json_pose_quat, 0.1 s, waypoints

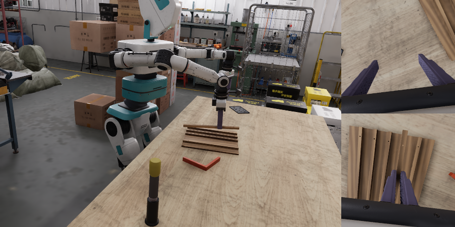R 575 -3 114, 2 15 -99, 46 -88 -13, 10. L 420 330 179, 0 0 -100, -1 -100 0, 100. Base. Camera 1157 -1298 678, -54 77 -35, 80 59 7
{"right": {"position": [0.575, -0.003, 0.114], "rotation": [0.072, -0.969, -0.237, -0.026], "gripper": 0.010}, "left": {"position": [0.420, 0.330, 0.179], "rotation": [0.002, 1.000, -0.003, 0.001], "gripper": 0.100}, "base": [0.000, 0.000, 0.000]}

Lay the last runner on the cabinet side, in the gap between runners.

{"right": {"position": [0.577, 0.011, 0.074], "rotation": [0.020, -0.973, -0.229, -0.007], "gripper": 0.000}, "left": {"position": [0.420, 0.333, 0.178], "rotation": [-0.001, 1.000, -0.001, -0.001]}, "base": [0.000, 0.000, -0.001]}
